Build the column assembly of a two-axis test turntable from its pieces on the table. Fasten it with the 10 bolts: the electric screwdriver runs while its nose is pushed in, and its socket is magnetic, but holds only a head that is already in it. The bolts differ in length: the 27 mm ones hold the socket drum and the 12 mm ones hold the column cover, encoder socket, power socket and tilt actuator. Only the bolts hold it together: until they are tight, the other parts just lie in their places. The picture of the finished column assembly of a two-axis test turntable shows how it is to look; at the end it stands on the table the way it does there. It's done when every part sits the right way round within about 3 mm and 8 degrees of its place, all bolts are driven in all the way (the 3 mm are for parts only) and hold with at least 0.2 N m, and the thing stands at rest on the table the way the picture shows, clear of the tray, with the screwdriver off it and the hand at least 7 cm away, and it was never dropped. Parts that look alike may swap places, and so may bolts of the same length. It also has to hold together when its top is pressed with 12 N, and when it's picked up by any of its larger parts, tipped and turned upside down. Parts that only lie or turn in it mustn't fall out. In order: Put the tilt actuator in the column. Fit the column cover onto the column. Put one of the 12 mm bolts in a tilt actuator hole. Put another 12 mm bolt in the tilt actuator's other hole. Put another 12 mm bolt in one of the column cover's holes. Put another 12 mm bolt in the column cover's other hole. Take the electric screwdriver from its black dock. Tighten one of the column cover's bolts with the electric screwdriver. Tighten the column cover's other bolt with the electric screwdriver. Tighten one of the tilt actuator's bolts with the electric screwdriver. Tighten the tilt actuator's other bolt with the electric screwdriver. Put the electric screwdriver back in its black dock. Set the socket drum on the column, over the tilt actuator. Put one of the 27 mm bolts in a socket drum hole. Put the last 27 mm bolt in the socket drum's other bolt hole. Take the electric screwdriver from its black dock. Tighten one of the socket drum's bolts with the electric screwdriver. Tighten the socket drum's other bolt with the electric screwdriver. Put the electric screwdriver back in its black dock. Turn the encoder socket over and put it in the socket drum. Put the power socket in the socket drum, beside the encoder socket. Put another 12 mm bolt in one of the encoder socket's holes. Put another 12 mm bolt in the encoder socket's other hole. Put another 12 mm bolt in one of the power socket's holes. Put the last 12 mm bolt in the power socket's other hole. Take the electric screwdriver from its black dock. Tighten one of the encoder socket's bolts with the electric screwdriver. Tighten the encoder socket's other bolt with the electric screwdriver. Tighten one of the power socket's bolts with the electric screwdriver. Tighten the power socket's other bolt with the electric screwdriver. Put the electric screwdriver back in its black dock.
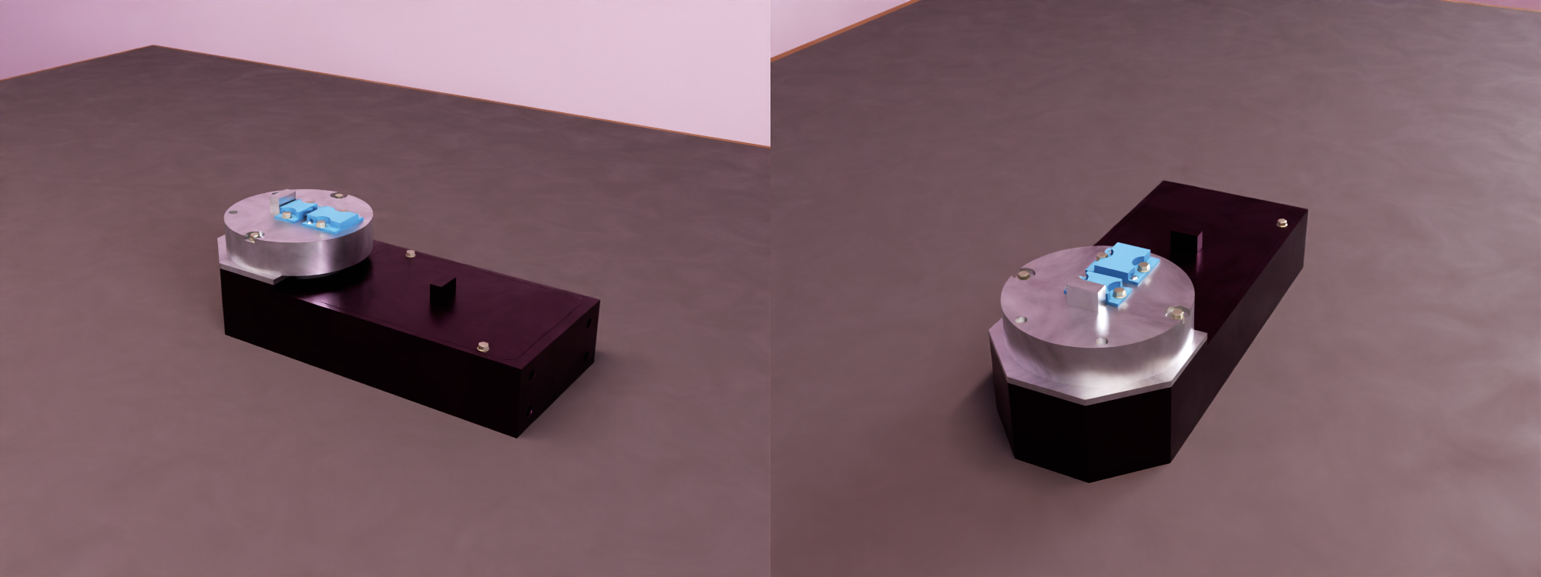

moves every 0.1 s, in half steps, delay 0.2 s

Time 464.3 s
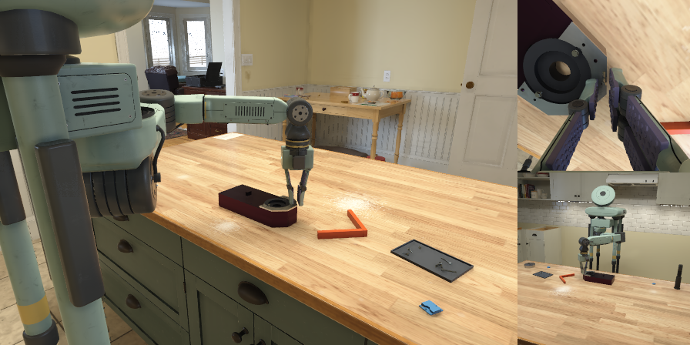C519 R527597483500600501600500504012e437532468

R500498510527500502500
R500500503531500501500
R500498497537500502500
R501498494540500502500
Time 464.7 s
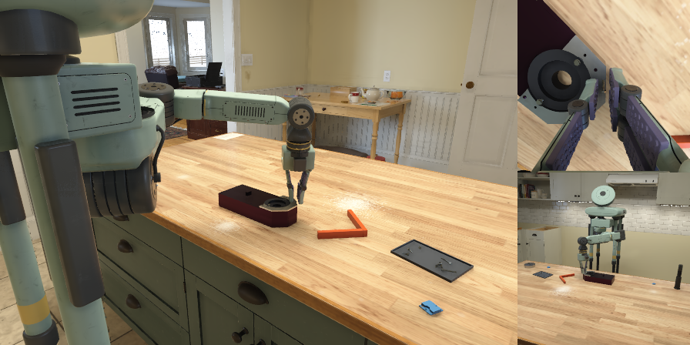C519 R527596486499598517600500505012e437528468

R501498494540500502500
R499500493538500503500
R501502494538500503500
R501502494538500503500
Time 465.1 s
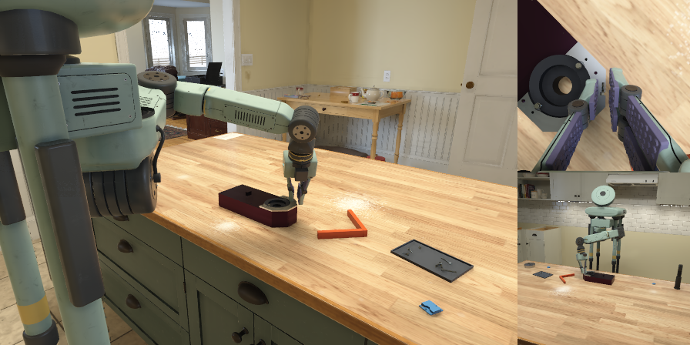C519 R527596485498588547600500505012e441520466

R501502494540500502500
R501500494540500502500
R501500494537500502500
R501502494537500502500
